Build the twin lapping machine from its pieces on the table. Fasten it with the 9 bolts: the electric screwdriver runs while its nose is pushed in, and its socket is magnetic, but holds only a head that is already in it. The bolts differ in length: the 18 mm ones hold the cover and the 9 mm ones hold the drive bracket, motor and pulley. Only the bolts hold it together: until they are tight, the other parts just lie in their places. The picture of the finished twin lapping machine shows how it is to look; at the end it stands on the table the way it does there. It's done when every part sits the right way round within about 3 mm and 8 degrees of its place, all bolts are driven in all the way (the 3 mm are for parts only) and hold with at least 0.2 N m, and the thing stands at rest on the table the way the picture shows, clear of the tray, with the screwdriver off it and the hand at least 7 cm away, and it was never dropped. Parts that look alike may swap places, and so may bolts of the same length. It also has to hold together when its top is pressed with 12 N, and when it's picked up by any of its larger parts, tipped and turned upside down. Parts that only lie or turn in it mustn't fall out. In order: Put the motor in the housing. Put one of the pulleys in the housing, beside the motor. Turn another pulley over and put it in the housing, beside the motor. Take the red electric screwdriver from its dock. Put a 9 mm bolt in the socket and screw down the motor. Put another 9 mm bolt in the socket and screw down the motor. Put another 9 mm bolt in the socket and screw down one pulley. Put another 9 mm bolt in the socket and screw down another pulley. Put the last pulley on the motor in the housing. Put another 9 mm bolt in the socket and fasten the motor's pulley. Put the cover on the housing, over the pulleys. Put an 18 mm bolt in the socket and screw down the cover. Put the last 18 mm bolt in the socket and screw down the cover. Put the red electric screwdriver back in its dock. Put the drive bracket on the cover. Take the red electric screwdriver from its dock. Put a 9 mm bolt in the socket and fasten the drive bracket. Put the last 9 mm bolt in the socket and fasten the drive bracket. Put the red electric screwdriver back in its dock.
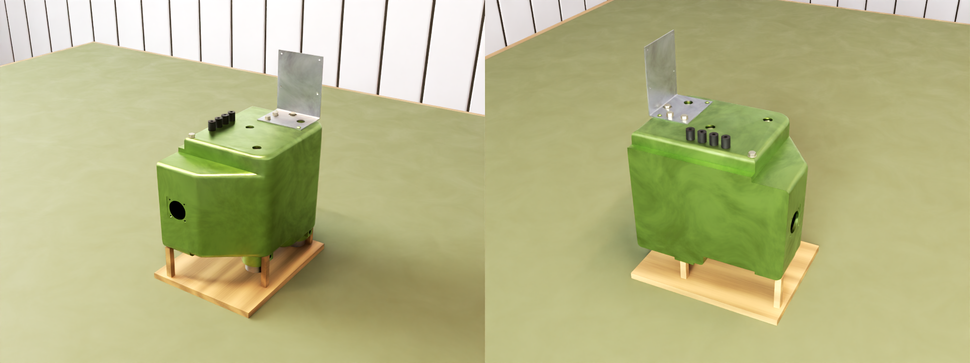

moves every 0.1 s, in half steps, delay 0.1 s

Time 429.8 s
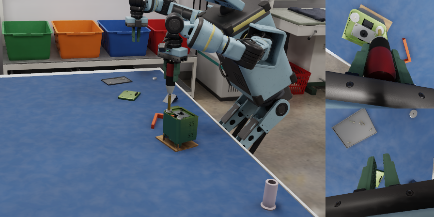C522 R472646848499600501595501531014e509608914 L516638665499600499426500567036e587611672

hold
hold
hold
hold
hold
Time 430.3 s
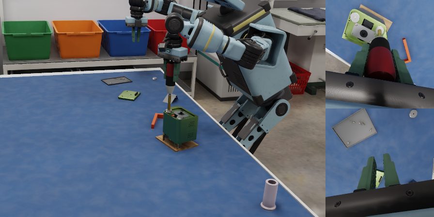C522 R472646848499600501595501531014e509608914 L516638665499600499426500567036e587611672

hold
hold
hold
hold
hold
